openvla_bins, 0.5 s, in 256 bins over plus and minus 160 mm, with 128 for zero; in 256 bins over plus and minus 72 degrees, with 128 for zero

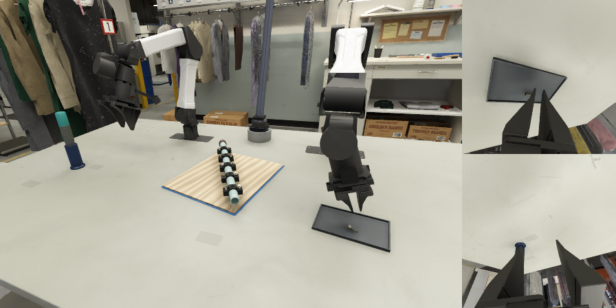R -372 -102 895, -22 97 8, 77 22 -59, 61. L 275 116 549, 28 95 11, 90 -22 -38, 13. Camera 381, -4 -91 -41

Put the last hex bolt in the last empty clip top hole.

128 128 128 128 128 128 209 136 127 123 153 205 141 44
